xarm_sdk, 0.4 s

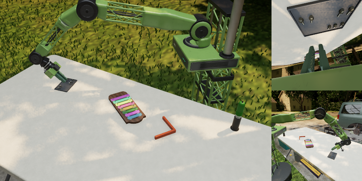R 922 -40 62, -65 22 -73, -36 -93 4, 14. Base. Camera 732 1566 1123, -14 -80 -59, -99 17 1
arm.set_servo_cartesian([922.1, -40.1, 62.1, 176.6, 43.1, -23.4])
arm.set_gripper_position(115)
base.move(0.0, 0.0, 0.0)

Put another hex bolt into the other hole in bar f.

arm.set_servo_cartesian([962.8, -64.4, 47.0, 180.0, 49.3, -32.3])
